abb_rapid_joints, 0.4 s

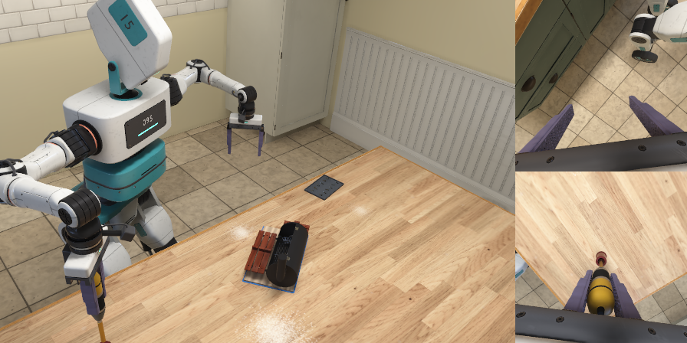R joints 131 66 -120 62 -80 105 -32, 448 -571 262, -1 0 -100, 42 -91 0, 36. L joints 111 109 -114 127 -98 90 -46, 266 460 57, 0 0 -100, -91 -42 0, 114. Torso joints 290. Base. Camera 1044 -1066 1094, -35 76 -55, 89 46 6
T_ROB_R: MoveAbsJ [131.0,65.8,-119.7,61.9,-79.8,105.0,-31.6], vmax, fine, tool0;
T_ROB_R: g_MoveTo 36.1;
T_ROB_L: MoveAbsJ [110.8,108.9,-114.4,126.8,-98.3,90.0,-46.1], vmax, fine, tool0;
T_ROB_L: g_MoveTo 113.8;
Set_torso [290.0];
Set_base [0.0,0.0,0.0];

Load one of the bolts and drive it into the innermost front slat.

T_ROB_R: MoveAbsJ [132.7,64.0,-118.7,59.2,-80.0,108.2,-32.6], vmax, fine, tool0;
T_ROB_R: g_MoveTo 26.0;
T_ROB_L: MoveAbsJ [110.8,108.9,-114.5,126.8,-98.3,90.0,-46.2], vmax, fine, tool0;
Set_base [0.0,0.1,0.0];
